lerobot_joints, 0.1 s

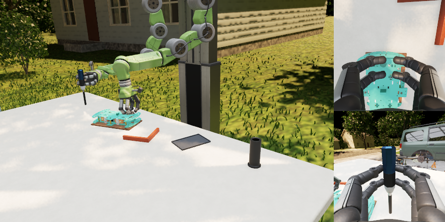R joints 30 -11 27 65 116 -75 11, 593 -233 220, 84 55 2, 55 -84 0, 21, tips 19 -18 145, 18 19 145, -18 19 145, -18 -18 144. L joints -19 -3 57 32 31 -110 -103, 498 75 70, -4 10 -99, 93 38 0, 12, tips 18 15 131, 18 -14 130, -18 -15 130, -18 14 130. Torso joints 787. Base. Camera 1262 1208 550, -63 -70 -33, -73 68 -5
{"right_j1.pos": 29.7, "right_j2.pos": -11.1, "right_j3.pos": 27.5, "right_j4.pos": 65.3, "right_j5.pos": 116.2, "right_j6.pos": -75.0, "right_j7.pos": 10.9, "right_grip.pos": 17, "right_thumb_x.pos": 18.6, "right_thumb_y.pos": -18.3, "right_thumb_z.pos": 145.1, "right_index_x.pos": 18.4, "right_index_y.pos": 18.6, "right_index_z.pos": 144.5, "right_middle_x.pos": -18.4, "right_middle_y.pos": 18.6, "right_middle_z.pos": 144.6, "right_ring_x.pos": -18.4, "right_ring_y.pos": -18.3, "right_ring_z.pos": 144.4, "left_j1.pos": -19.0, "left_j2.pos": -2.7, "left_j3.pos": 57.3, "left_j4.pos": 31.6, "left_j5.pos": 30.9, "left_j6.pos": -110.0, "left_j7.pos": -103.0, "left_grip.pos": 10, "left_thumb_x.pos": 18.5, "left_thumb_y.pos": 14.5, "left_thumb_z.pos": 130.6, "left_index_x.pos": 18.4, "left_index_y.pos": -13.9, "left_index_z.pos": 130.4, "left_middle_x.pos": -18.4, "left_middle_y.pos": -14.6, "left_middle_z.pos": 130.4, "left_ring_x.pos": -18.4, "left_ring_y.pos": 14.2, "left_ring_z.pos": 130.3, "t1.pos": 786.8, "forward.pos": 0.0, "left.pos": 0.0, "turn_left.pos": 0.0}

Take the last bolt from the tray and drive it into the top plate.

{"right_j1.pos": 29.5, "right_j2.pos": -11.2, "right_j3.pos": 27.7, "right_j4.pos": 65.4, "right_j5.pos": 116.3, "right_j6.pos": -75.9, "right_j7.pos": 11.6, "right_grip.pos": 5, "right_thumb_x.pos": 18.3, "right_thumb_y.pos": 5.8, "right_thumb_z.pos": 133.9, "right_index_x.pos": 17.4, "right_index_y.pos": -17.3, "right_index_z.pos": 124.5, "right_middle_x.pos": -19.4, "right_middle_y.pos": -16.4, "right_middle_z.pos": 125.6, "right_ring_x.pos": -19.4, "right_ring_y.pos": 17.7, "right_ring_z.pos": 123.5, "left_j1.pos": -19.0, "left_j2.pos": -3.0, "left_j3.pos": 58.0, "left_j4.pos": 31.7, "left_j5.pos": 31.2, "left_j6.pos": -110.6, "left_j7.pos": -102.8, "left_grip.pos": 10, "left_thumb_x.pos": 18.5, "left_thumb_y.pos": 14.5, "left_thumb_z.pos": 130.6, "left_index_x.pos": 18.4, "left_index_y.pos": -14.3, "left_index_z.pos": 129.9, "left_middle_x.pos": -18.4, "left_middle_y.pos": -14.7, "left_middle_z.pos": 130.3, "left_ring_x.pos": -18.4, "left_ring_y.pos": 14.3, "left_ring_z.pos": 130.2, "t1.pos": 786.9, "forward.pos": -0.1, "left.pos": -0.1, "turn_left.pos": 0.0}
